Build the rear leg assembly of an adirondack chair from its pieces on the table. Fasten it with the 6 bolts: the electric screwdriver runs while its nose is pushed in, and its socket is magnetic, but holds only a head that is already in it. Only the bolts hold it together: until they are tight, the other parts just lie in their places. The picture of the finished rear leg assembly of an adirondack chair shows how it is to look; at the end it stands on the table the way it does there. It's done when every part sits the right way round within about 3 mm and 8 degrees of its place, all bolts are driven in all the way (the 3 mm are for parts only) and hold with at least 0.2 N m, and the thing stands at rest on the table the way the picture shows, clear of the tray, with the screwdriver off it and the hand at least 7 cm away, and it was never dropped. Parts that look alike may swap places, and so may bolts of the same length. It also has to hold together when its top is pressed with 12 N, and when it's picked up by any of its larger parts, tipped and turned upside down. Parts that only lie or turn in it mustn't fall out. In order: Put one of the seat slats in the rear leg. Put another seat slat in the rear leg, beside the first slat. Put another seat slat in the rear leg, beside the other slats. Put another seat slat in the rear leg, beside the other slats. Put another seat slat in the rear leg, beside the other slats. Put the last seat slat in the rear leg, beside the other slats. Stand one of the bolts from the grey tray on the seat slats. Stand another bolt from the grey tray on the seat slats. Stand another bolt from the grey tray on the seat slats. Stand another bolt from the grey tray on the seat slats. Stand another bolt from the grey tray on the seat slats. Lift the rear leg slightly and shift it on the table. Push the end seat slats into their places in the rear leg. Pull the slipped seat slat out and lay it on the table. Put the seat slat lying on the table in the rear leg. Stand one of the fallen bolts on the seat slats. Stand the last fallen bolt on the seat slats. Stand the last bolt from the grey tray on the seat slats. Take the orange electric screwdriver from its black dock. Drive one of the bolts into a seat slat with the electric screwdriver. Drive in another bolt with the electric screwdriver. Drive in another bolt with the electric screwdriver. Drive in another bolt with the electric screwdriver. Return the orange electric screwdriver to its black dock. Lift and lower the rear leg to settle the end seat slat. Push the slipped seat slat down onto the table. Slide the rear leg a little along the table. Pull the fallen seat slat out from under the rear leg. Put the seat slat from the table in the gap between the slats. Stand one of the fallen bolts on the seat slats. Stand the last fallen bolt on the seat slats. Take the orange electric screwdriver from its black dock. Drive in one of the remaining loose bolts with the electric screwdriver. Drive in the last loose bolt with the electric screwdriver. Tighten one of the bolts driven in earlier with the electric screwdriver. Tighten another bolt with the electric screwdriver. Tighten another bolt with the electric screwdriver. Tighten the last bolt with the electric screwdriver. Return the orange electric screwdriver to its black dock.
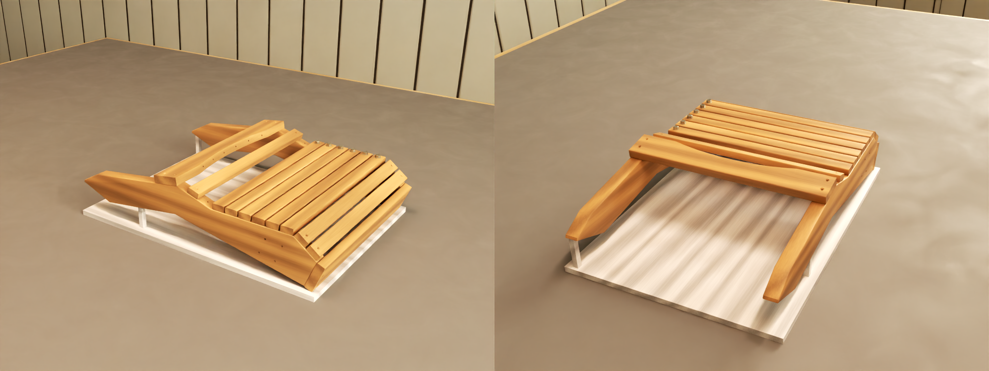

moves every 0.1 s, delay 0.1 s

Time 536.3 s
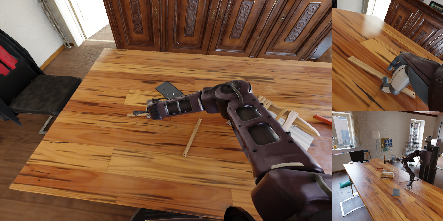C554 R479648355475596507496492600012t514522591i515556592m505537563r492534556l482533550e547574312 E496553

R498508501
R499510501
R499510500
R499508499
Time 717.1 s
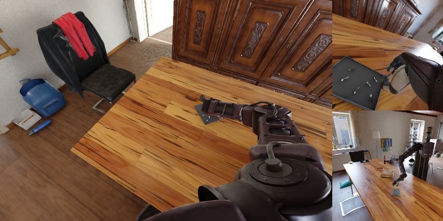C554 R573670368502597523596492525005t515527590i515551590m506537562r491534555l482533550e577589305 E476553

R500515499t500497501i499503502m499500501r500500501l500500501
R499517499t499493503
R499516498
R499511499m500500501
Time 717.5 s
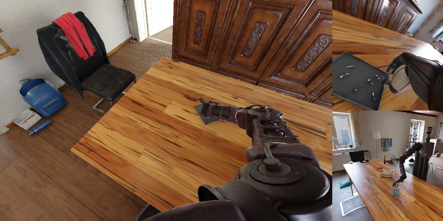C554 R573676368502597523596492525003t515529589i515550591m505537562r491534555l482533550e573592305 E476553

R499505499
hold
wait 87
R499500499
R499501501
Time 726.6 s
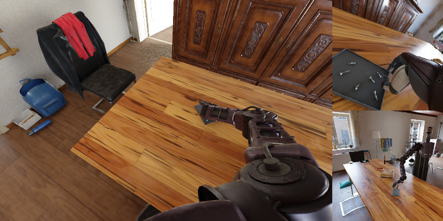C554 R573678368502597523596492525006t514526590i515552591m505537562r491534555l482533550e571595305 E476553

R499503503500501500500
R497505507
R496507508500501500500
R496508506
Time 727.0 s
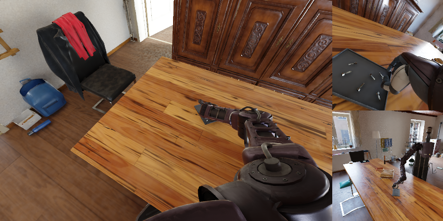C554 R572680370502597523597492524006t514526590i515552591m505537562r491534555l482533550e568596306 E476553

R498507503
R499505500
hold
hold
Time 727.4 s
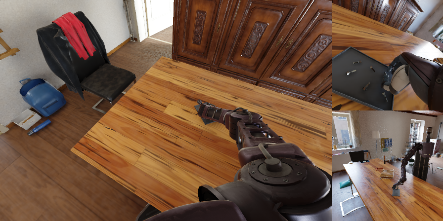C554 R572683372502597523597492524006t514526590i515552591m505537562r491534555l482533550e563598307 E476553

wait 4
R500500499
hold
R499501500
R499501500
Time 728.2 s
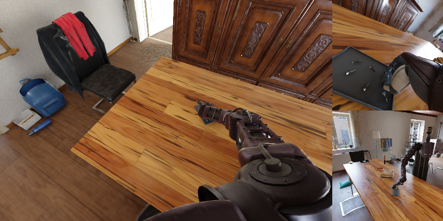C554 R572683372503597523597492524006t514526590i515552591m505537562r491534555l482533550e563599306 E476553

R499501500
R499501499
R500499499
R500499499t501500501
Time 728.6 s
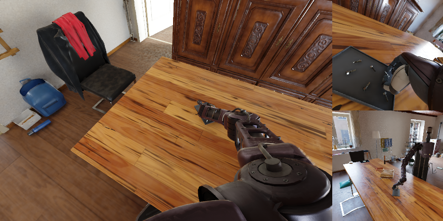C554 R572684372503597523597492524005t514527590i515552591m505537562r491534555l482533550e562599307 E476553

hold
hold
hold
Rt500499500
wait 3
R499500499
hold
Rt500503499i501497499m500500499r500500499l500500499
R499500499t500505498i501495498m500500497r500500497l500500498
